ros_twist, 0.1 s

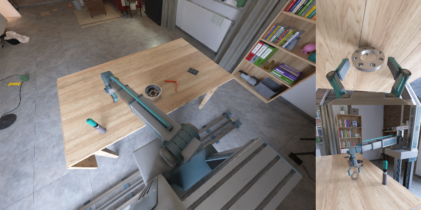R 698 213 63, -6 18 -98, -96 -28 0, 96. Base. Camera 14 136 844, 45 -26 -85, -50 -87 0

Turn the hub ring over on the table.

twist: {linear: {x: -0.005, y: 0.016, z: 0.001}, angular: {x: -0.62, y: -0.14, z: -0.01}}
gripper: {position: 0.096}
cmd_vel: {linear: {x: 0.000, y: 0.000}, angular: {z: 0.00}}
